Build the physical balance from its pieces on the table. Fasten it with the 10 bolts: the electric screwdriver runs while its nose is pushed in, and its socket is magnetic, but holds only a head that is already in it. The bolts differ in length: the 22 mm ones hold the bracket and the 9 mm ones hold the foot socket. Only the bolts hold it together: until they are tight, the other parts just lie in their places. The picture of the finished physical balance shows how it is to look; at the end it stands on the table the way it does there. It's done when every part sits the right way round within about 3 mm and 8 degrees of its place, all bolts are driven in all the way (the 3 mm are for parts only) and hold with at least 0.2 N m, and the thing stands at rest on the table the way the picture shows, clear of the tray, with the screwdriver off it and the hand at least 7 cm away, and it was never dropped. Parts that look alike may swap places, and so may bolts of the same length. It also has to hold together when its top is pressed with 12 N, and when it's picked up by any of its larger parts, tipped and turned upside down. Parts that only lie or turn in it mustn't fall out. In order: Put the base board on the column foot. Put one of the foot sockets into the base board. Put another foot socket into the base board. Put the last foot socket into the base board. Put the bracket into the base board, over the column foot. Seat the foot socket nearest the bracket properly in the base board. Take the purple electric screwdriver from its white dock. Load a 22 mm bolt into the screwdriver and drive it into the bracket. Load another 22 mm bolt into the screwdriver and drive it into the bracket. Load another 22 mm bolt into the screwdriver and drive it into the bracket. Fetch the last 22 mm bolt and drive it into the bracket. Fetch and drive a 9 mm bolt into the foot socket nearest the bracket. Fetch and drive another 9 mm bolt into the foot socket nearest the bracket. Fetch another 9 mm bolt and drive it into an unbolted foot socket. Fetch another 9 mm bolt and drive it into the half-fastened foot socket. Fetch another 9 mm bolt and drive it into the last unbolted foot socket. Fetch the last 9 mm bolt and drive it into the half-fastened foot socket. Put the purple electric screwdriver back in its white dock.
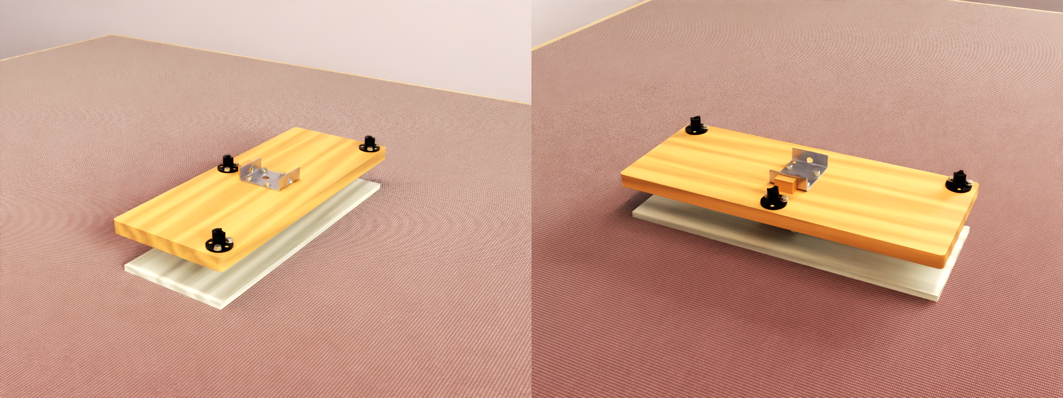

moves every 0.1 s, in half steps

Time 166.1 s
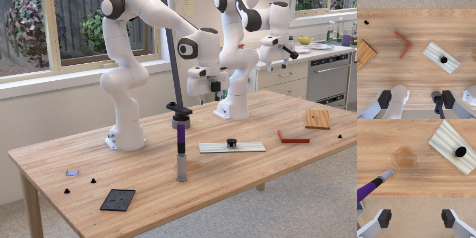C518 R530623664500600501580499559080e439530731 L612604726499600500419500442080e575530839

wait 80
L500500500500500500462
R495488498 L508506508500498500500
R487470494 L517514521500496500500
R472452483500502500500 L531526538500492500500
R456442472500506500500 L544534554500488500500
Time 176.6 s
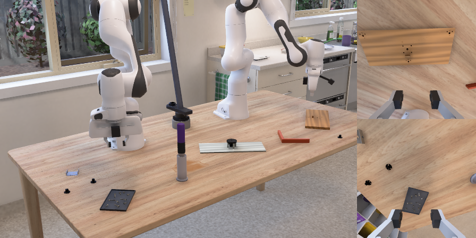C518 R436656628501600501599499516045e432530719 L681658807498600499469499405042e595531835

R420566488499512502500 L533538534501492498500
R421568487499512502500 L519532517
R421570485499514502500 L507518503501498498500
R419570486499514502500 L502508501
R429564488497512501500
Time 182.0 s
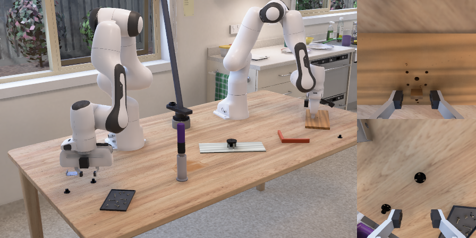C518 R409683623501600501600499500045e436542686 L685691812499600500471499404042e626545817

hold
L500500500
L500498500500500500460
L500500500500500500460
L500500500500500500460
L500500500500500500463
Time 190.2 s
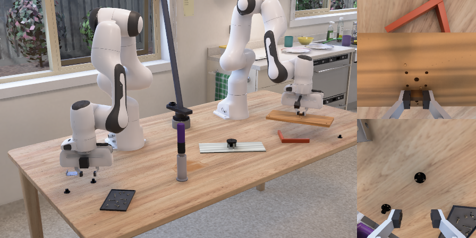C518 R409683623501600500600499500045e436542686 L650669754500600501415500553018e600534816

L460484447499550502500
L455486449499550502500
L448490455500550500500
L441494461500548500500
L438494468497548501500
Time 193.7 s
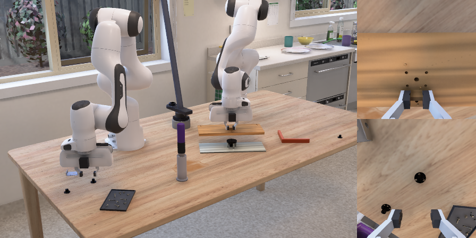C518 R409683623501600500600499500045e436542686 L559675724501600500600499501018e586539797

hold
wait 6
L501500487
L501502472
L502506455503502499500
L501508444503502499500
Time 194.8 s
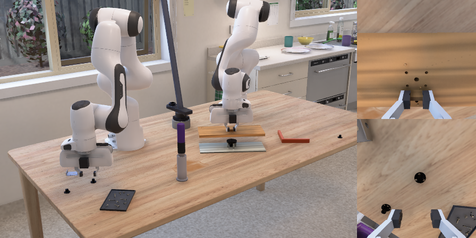C518 R409683623501600500600499500045e436542686 L559676719501600501600499500018e588542793

L499512443
L498514451502500501500
L499514467
L501512487
L498508499
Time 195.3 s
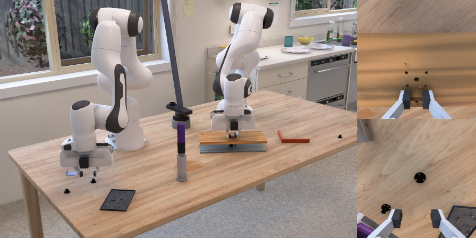C518 R409683623501600500600499500045e436542686 L559680709501600502600499500018e590548785

L499504502
L500504500
L500504500
L500504500
L500502500
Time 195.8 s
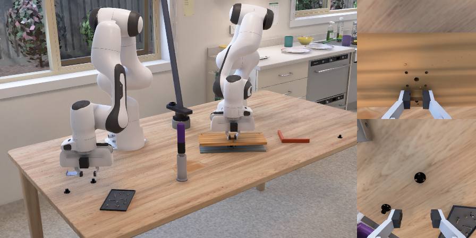C518 R409683623501600500600499500045e436542686 L559682709501600502600499500018e590549784

hold
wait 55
R500500500500502500477 L500502500500500500515
R502502501500510500500 L500502500500500500512
R501502503500520500500
R501504507500534500500
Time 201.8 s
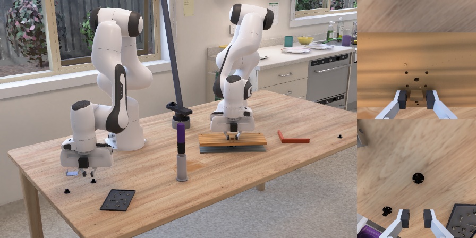C518 R409683624501600500599499489022e437542686 L559682709501600502600499500030e590549784

R501504512499546502500 L500498500
R504506515499556502500 L501484498
R503506517500560500500 L503466499500496500500
R503508517500560500500 L513460506501476498500
R502506516500560500500 L526462511501454498500
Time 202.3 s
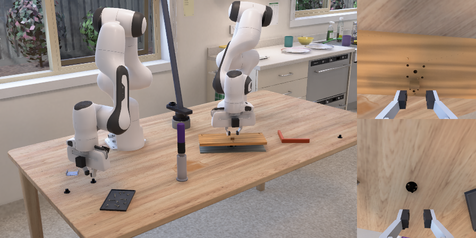C518 R410685627500600499580499440022e440542686 L561676709501600502599498512030e590546788

R504506515500560500500 L542474519500442500500
R502506516500560500500 L553482524500438500500
R502508514502558501500 L556490527501438498500
R502508514500560500500 L556490527501438498500
R503510512500560500500 L560492529501438498500
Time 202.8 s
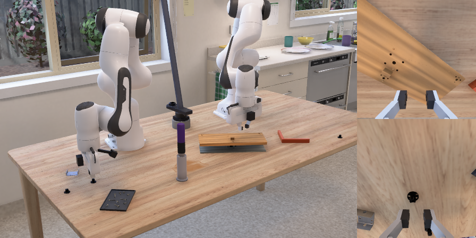C518 R410686631500600499534499406022e443543685 L575671716501600502576498564030e589540797

R504512511500558500500 L560490529501436498500
R503514508500554500500 L560490529501438498500
R499514506500548500500 L558490528499438497500
R498516504500528500500 L558490528499438497500
R499520502 L556490527500438500500
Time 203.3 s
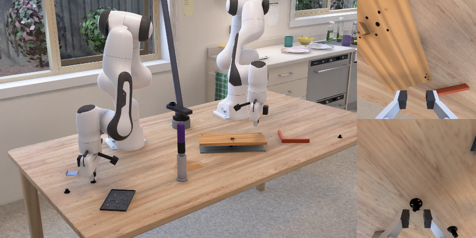C518 R410690633500600499495499400022e446546682 L590669723501600502527498596030e588536804

R501520503500500500500 L556490527500438500500
R502514501500500500478 L556490527501438498500
L557488525501438498500
L558490528501438498500
L558490526500438500500
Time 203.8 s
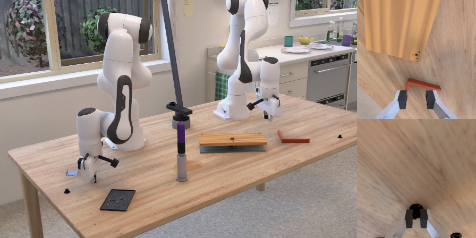C518 R410693633500600499495499400011e446548680 L605666730500600502469498595030e589534811

R500500500 L558492526500438500500
L558492526501438498500
L557492525501438498500
L558490526500438500500
L559490530500438500500
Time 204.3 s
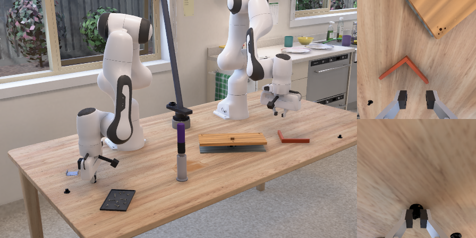C518 R410693633500600499495499400011e446548680 L621664737499600502421498561030e590533815

L559492530501438498500
L557494530501438498500
L558492528500438500500
L556490527500438500500
L556490527501438498500
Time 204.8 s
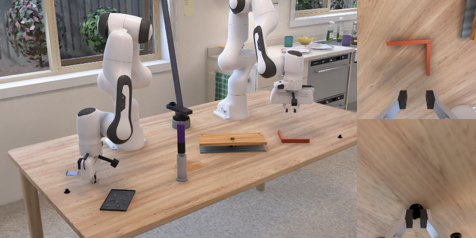C518 R410693633500600499495499400011e446548680 L636661745499600501400499507030e592532819

L556492527501438498500
L557492525498438499500
L556492523498440499500
L549492522500446500500
L541494520500454500500
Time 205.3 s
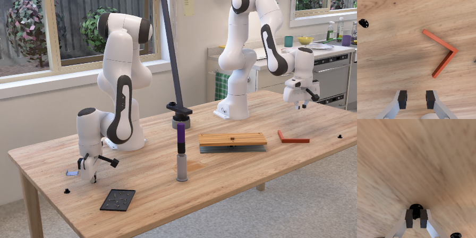C518 R410693633500600499495499400011e446548680 L650659751499600500411499454030e594532820

L533496515500466500500
L521496507500478500500
L510498502
L504498502501498498500
hold
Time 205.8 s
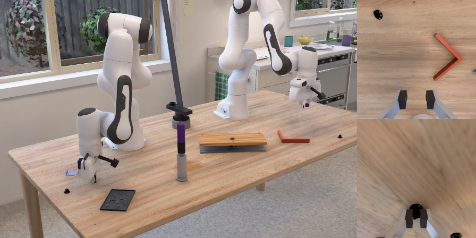C518 R410693633500600499495499400011e446548680 L654659753499600500419500442030e595532820

L500500500500500500500
hold
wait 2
R502496501 L500494500
R504488500 L503480499
R509474500500496500500 L514472493
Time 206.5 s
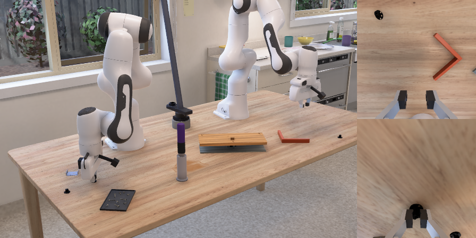C518 R411692633500600499495499400011e446547681 L654657752499600500419499442030e594532821

R514452502502488501500 L541490486
R525434502500482500500 L564514478
R536426503500476500500 L570532476
R542428503500472500500 L564536474500500500515
R542436503500474500500 L558536478
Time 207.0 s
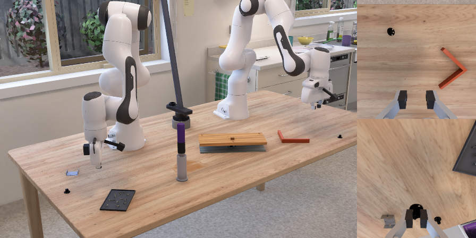C518 R418675634500600499513499401011e443536700 L669660747498600500419499442030e604536813

R539448506501476498500 L550532481
R536454507501478498500 L544530485
R537450505501478498500 L544530485
R546434505501472498500 L557536479
R556418507500464500500 L571544473
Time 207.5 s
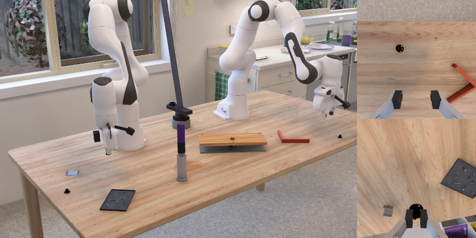C518 R429661635501600500535500406011e421531720 L682668742498600501419499442045e615544804

R562410508500462500500 L578550471
R563410506500462500500 L576550468
R564410504501462498500 L562546473499502497500
R566412505501462498500 L546540481
R567414506501462498500 L527530488
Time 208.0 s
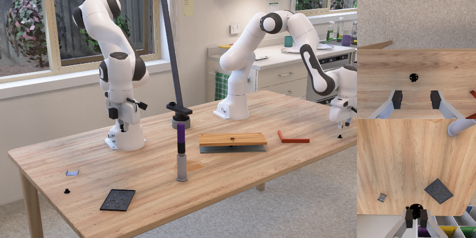C518 R446638637500600499565499424011e407535738 L700681735499600501418499442045e628558795

R570416505501462498500 L511522494
R570416505500462500500 L503512497
R572416506502462501500
R575418505503462499500e491502485
R576422505503462499500
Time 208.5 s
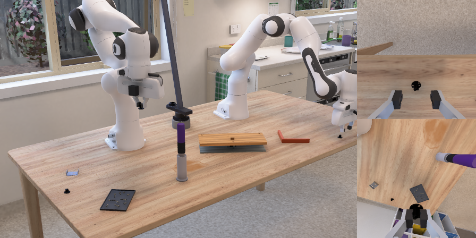C518 R464616639500600500587499450011e403537739 L702684735499600500418500442045e629561793

R580426507501462498500
R585434509500462500500
R592452510500462500500
R595474507500462500500
R593510506501462498500e541486457
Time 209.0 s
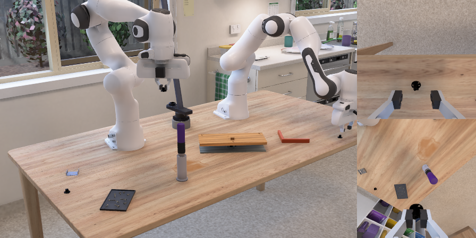C518 R487602641500600500599500483011e408534731 L702684735499600500418500442045e629560793

R584540509501462498500
R555554509500464500500
R531542509498464499500
R517496525499464497500
R518454548501464498500 L500500500
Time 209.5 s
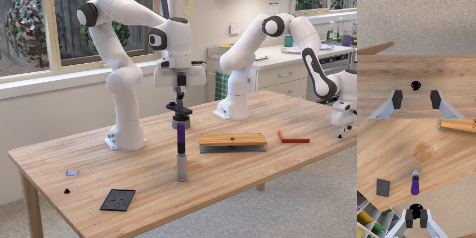C518 R501609645500600500598499518011e414533725 L702684735499600500418500442045e629561793

R522456573501462498500
R527494591502462501500e459514504
R527534591499464502500
R526558584500464500500
R524568579502462501500
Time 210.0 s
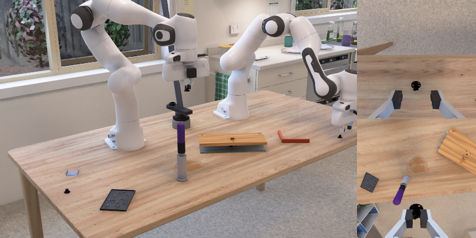C518 R508610667500600500586500550011e406536726 L701684735499600500418500442045e629561793

R522570578501462498500
R522574578501462498500
R525576577501464498500e512498479
R526576575500464500500
R522574573500462500500
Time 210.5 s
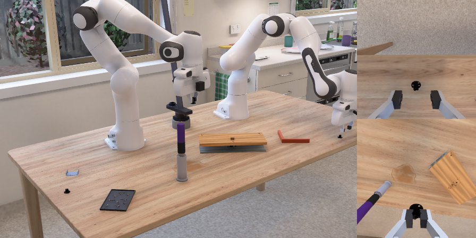C518 R514629687500600500564500577011e408535722 L701684735499600500418500442045e629561793

R522574573501462498500
R521574575501464498500
R520576574501464498500
R520578572501462498500
R522578573501462498500
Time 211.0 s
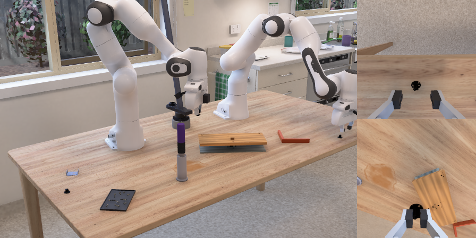C518 R520649707500600501534499594011e424531719 L701684735499600500418500442045e629560793

R526576575501464498500
R524576574501464498500
R522574569501464498500
R518566554501472498500
R511556534501480498500
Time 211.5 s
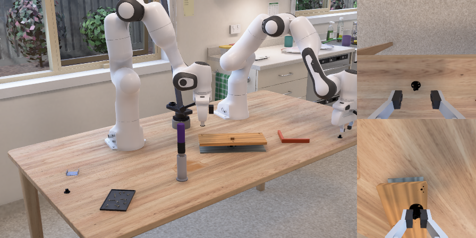C518 R526668725500600501502499600011e451531726 L701684735499600500418500442045e629560793

R506542516
R503530503498498499500
R500516500498500499500
R500506500
hold
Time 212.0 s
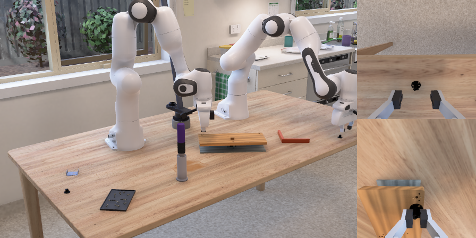C518 R526675727501600500497500600011e460533731 L702684735499600500418500442045e629561793

hold
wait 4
R497504501
R493514501500502500500
R488520501
R493516501
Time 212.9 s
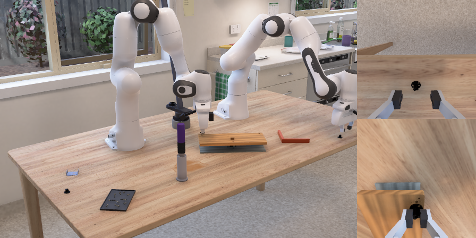C518 R525677727500600501499499600011e462534732 L701684735499600500418500442045e629561793

R497510501498500499500
R498506499
R498504499
R500504500
R500504500
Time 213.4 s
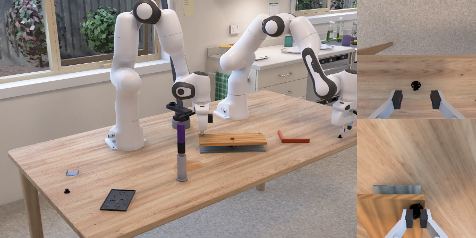C518 R525679727501600500498500600011e464535733 L701684735499600500418500442045e629561793

R500504500
R500504500
hold
hold
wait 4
R500498500
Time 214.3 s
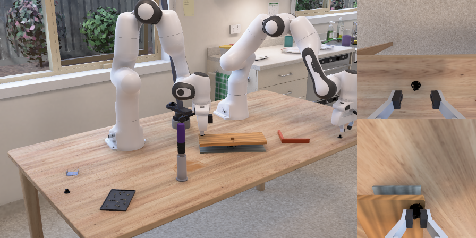C518 R525680727501600500499500600011e465535734 L701684735499600500418500442045e629561793

R498496499
hold
hold
R500504500
hold
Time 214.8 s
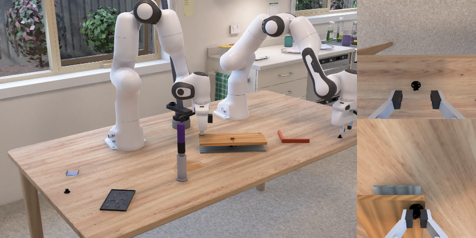C518 R525680727501600500499500600011e464535733 L701684735499600500418500442045e629561793

hold
R500500500
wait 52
R500500500500500500514 L497502501500502500477
R500500500500500500505 L492508512500512500500
L485516524500522500500
L483528529500528500500
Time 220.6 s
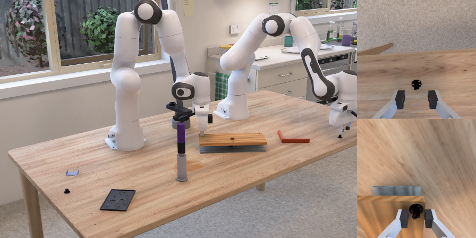C518 R524680727501600500498500600024e465535733 L700686737499600500414500450029e630560794

R500496500 L482534525499530502500
R499480497 L489534515499520502500
R496460489500504500500 L497526507500506500500
R489442467502512501500 L497520501
R483434444502520501500 L500512500500500500478
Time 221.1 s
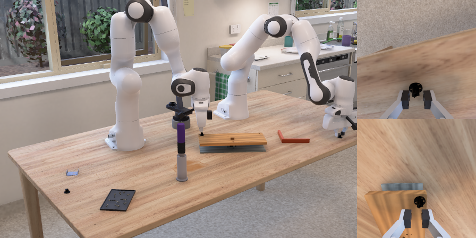C518 R523673724501600500502500600016e454532727 L697693741499600501407499463022e632562795

R476436426500524500500
R471444417499526502500e398496455
R468446414501526503500
R468448414502526501500 L500500500
R469446412502526501500
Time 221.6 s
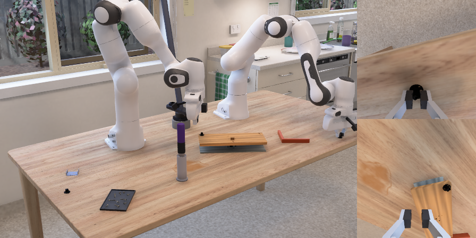C518 R516657703501600500525499597016e428531717 L697694741499600500407499463011e632563795

R469446412499528502500
R468444414499528502500
R467444416499526502500
R471444413499526502500
R473446414499526502500
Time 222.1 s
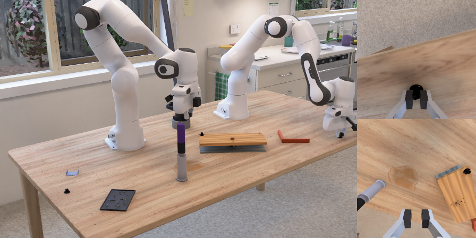C518 R508643680501600500548499588016e411534719 L697694741499600500407499463011e632563795

R473444414499526502500e478506505
R473444414499526502500
R474450412500526500500
R472458411502526501500
R470466406501526503500
